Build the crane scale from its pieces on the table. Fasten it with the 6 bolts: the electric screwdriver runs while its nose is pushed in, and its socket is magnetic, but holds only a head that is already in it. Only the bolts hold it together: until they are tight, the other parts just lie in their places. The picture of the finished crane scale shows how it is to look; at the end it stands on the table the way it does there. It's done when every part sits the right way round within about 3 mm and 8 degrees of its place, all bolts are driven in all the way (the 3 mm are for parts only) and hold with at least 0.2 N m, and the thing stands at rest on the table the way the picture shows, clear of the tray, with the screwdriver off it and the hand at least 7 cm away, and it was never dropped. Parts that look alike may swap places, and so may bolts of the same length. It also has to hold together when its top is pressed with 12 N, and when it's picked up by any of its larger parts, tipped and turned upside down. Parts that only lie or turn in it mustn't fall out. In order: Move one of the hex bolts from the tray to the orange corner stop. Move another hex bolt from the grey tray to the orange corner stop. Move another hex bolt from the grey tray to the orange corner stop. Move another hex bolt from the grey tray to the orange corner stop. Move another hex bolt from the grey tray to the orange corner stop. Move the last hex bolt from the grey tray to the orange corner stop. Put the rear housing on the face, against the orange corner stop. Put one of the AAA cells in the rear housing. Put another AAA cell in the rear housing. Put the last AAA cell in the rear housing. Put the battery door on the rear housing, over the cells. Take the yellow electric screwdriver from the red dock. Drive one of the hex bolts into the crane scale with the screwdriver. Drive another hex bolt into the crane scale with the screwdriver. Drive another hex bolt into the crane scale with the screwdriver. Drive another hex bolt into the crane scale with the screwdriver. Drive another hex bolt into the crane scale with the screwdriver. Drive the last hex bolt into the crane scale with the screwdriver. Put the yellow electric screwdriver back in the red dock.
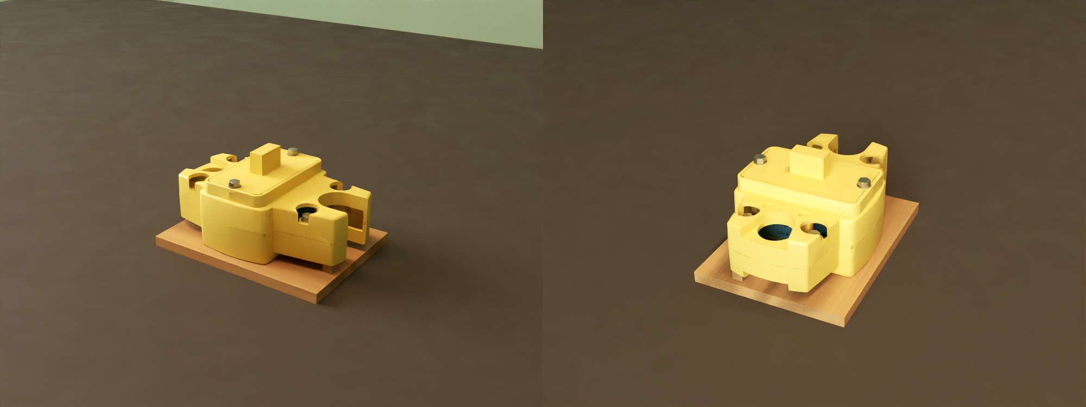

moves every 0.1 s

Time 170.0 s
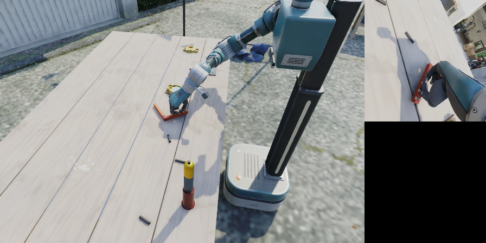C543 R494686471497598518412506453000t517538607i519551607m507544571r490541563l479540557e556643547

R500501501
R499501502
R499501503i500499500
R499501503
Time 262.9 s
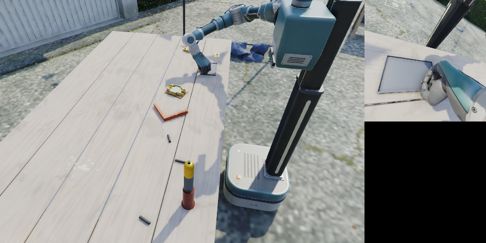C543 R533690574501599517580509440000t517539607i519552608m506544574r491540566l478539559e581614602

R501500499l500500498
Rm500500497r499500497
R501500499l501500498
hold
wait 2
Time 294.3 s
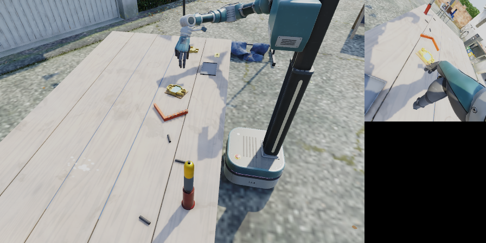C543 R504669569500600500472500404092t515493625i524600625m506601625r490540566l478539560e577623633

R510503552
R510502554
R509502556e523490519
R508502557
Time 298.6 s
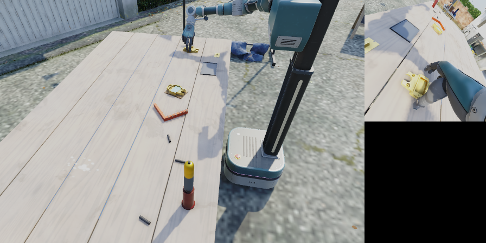C543 R514683645500600500475500403092t515493625i524600625m506601625r490540566l478539560e591619644

R500509499
R500506499
R500504499
hold
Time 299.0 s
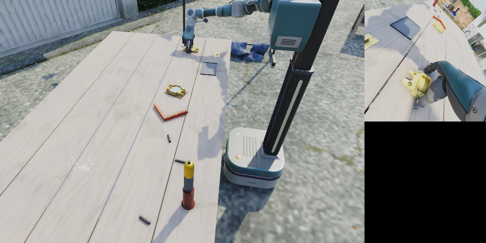C543 R513686645500600500475500403092t515493625i524600625m506601625r490540566l478539560e590620643

hold
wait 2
Ri500499500m500499500
Rt500503500i500495500m500495500
hold
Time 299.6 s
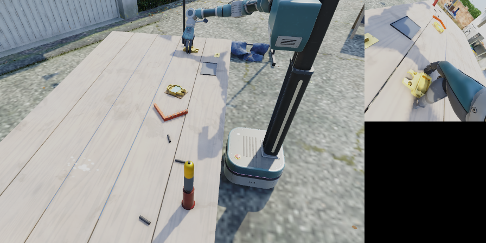C543 R513686645500600500475500403087t515495625i524597626m506598625r490540566l478539560e590620643

Rt500503500i500496500m500495500
Rt500503500i500496500m500495500
Rt500503500i500495500m500495500
Rt500503500m500495500
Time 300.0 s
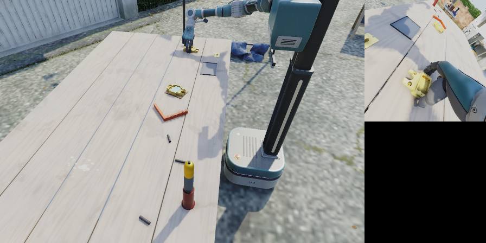C543 R513686645500600500475500403078t515499625i524591626m506592625r490540566l478539560e590620643

Rt500503500i500496500m500495500
Rt500503500i500495500m500495500
Rm500495500
Rt500502499i500495500m500495500
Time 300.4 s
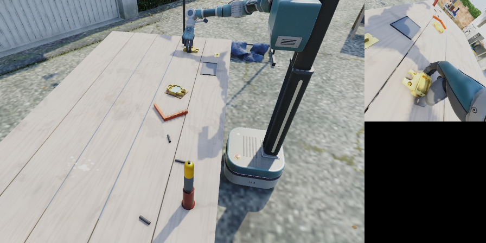C543 R513686645500600500475500403069t515502625i524586625m506586625r490540566l478539560e590620643

Rt500503499i500495500m500495500
Rt500503500i500495500m500495500
Rt500502500i499500500m501500500
Rt500509501i499498500m500498500r500500499l501500499
Rt500515500i499496499m500496499r500500497l501500497
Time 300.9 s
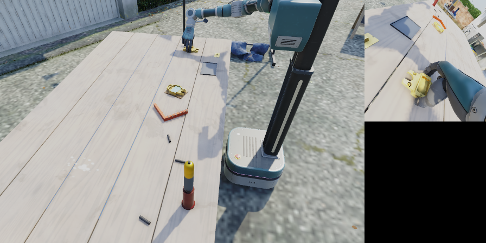C543 R513686645500600500475500403066t515503624i523584626m506584625r490540566l478539560e590620643

Rt500517500i500493500m500493499
Rr500500497
Ri500491500m500491499r500500497l501501497
Rt501515500
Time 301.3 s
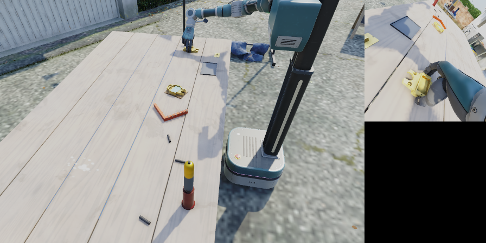C543 R513686645500600500475500403064t515505624i524584626m506584625r490540562l479539556e590620643

Rr500500497
Rr500501497l500500498
R501498499l500500498
R501495499r500501497l500500498
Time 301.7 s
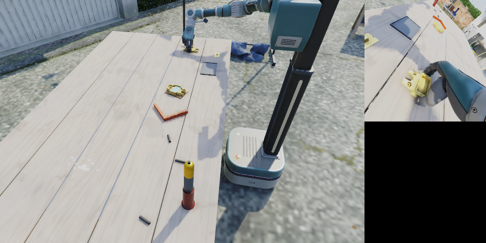C543 R513686645500600500475500403064t515504624i524583626m506583625r490541558l479540553e590620643

R501490499i499493499l500501498
R501484499r500501498
R502480498t501516500e502490505
R502478498500499500500r500502499l500501499
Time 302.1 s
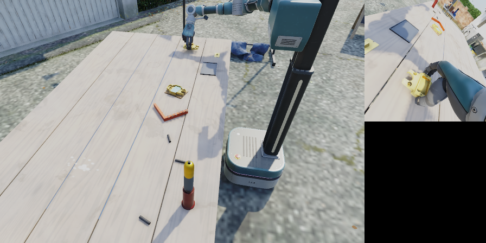C543 R514680645500600500475500403064t515504625i524583625m506583625r490542556l478541551e591618644

R502480498
R501485498
R501490499
hold
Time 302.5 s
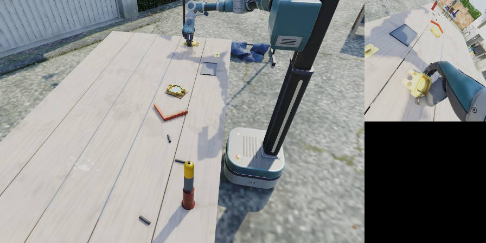C543 R514674645500600500476500403064t515504625i524583625m506583625r490543556l478542551e592615646

hold
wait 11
Ri500493500
hold
hold
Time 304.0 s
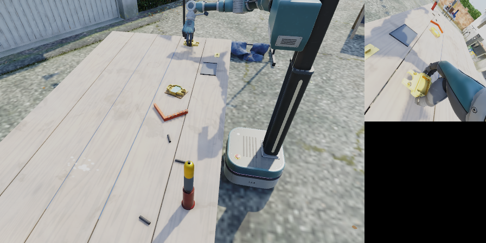C543 R513674645500600500476500403064t515504625i524583625m506583625r490543556l478542551e592615646

hold
hold
hold
hold
Rt501516500
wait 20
Rt502516500
hold
Rm499492498
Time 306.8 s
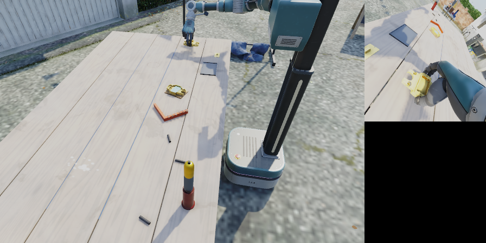C543 R513674645500600500476500403064t517504625i524583625m506583625r490543556l478542551e592615646

Rt500516499
hold
Rm500493499
hold
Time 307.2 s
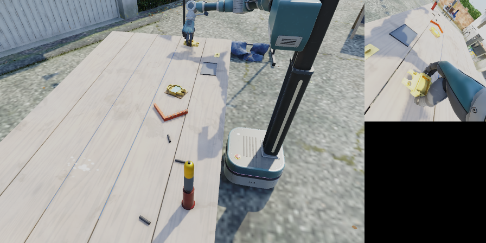C543 R514674645500600500476500403064t516504624i524583625m506583625r490543556l478542551e592615646

hold
Rt499516500
hold
hold
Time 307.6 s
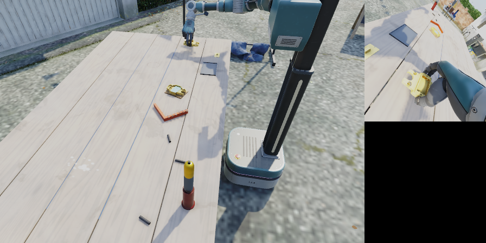C543 R514674645500600500476500403064t515504624i524583625m506583625r490543556l478542551e592615646

hold
R501498499
R501495498
R500490498
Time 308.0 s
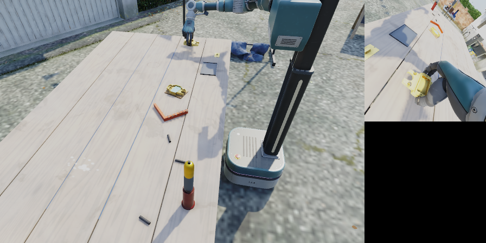C543 R514673645500600500476500403064t515504624i524583625m506583625r490543556l478542551e592615646

R500485498500501500500
R500483498500503500500
R501485499500506501500t501516500
R501488499500509501500
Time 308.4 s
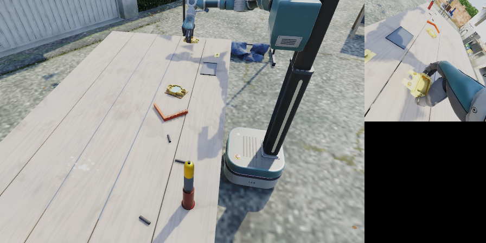C543 R513668645500600500470500405064t515504625i524583625m506583625r490543556l478542551e594613647

R502491500500513501500
R501493499500515501500
R501495499500515501500
R501495499500512501500
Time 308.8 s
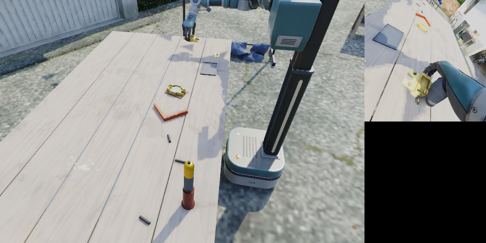C543 R513665645499600500452499412064t515504625i524583625m506583625r490543556l478542551e600612650

R501497499500509500500
R501498499500505500500
R501499499
hold
hold
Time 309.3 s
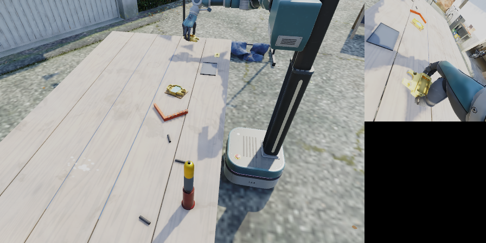C543 R513665645499600500447499415064t515504625i524583625m506583625r490543556l478542551e603611651

hold
B500501500
B500509500
B500522499
R500498497 B499537499
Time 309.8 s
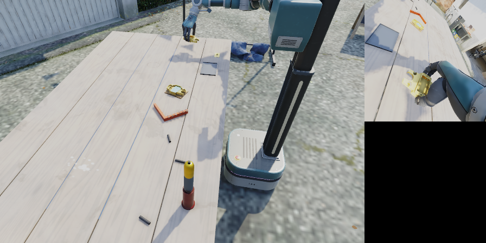C543 R513665641499600500447499415064t515504625i524583625m506583625r490543556l478542551e603611648

B499550499
B498559499
B499565499
B498565499
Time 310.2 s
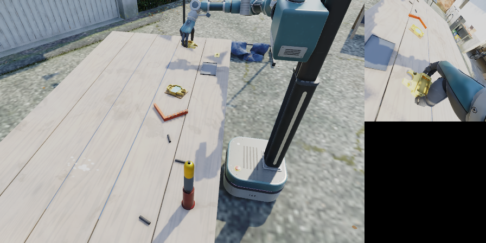C543 R509665617499600500447499415064t515504625i524583625m506583625r490543556l478542551e599611626

B499562499
B499555498
B499545498
B499532499
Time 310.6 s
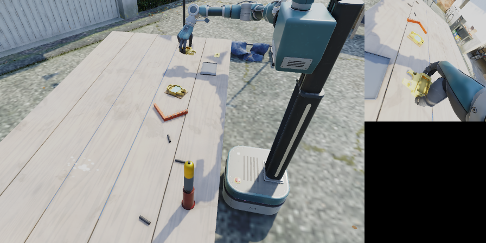C543 R506665596499600500446500416064t515504625i524583625m506583625r490543556l478542551e596611603

B499517500
hold
hold
hold
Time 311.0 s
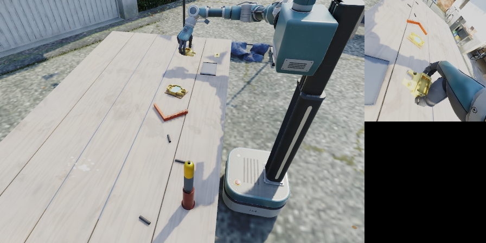C543 R505665595499600500446499416064t515504625i524583625m506583625r490543556l478542551e595611599

hold
hold
hold
hold
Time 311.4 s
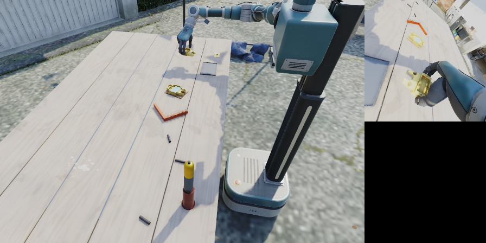C543 R505665594499600500446499416064t515504625i524583625m506583625r490543556l478542551e595611599

hold
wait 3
R500499495
R498499489
R495498480
